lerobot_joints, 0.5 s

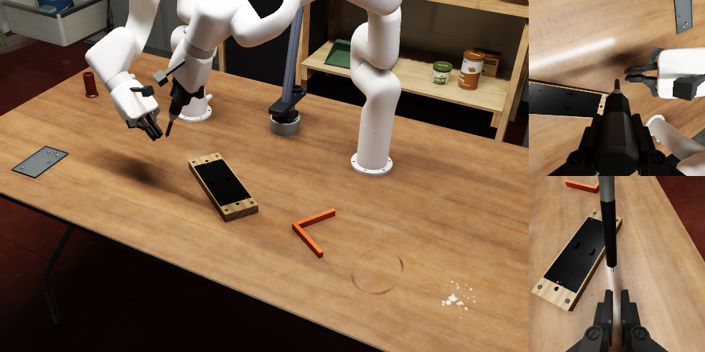R joints -24 -10 22 146 67 59 -125, 445 -189 177, 14 74 -65, 98 -19 -1, 8. L joints 41 4 -4 101 23 62 13, 457 -68 330, -2 -42 -91, -27 -87 41, 30. Camera 1548 772 1049, -71 -39 -58, -48 88 0
{"right_j1.pos": -23.6, "right_j2.pos": -10.3, "right_j3.pos": 22.2, "right_j4.pos": 145.7, "right_j5.pos": 67.0, "right_j6.pos": 59.2, "right_j7.pos": -125.3, "right_grip.pos": 9, "left_j1.pos": 41.4, "left_j2.pos": 4.2, "left_j3.pos": -3.7, "left_j4.pos": 101.2, "left_j5.pos": 23.5, "left_j6.pos": 61.7, "left_j7.pos": 12.8, "left_grip.pos": 34}

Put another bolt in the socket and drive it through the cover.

{"right_j1.pos": -29.5, "right_j2.pos": -8.5, "right_j3.pos": 18.3, "right_j4.pos": 141.7, "right_j5.pos": 53.9, "right_j6.pos": 61.3, "right_j7.pos": -93.2, "right_grip.pos": 10, "left_j1.pos": 39.1, "left_j2.pos": -6.0, "left_j3.pos": -4.5, "left_j4.pos": 116.1, "left_j5.pos": 10.2, "left_j6.pos": 63.0, "left_j7.pos": 4.6, "left_grip.pos": 0}
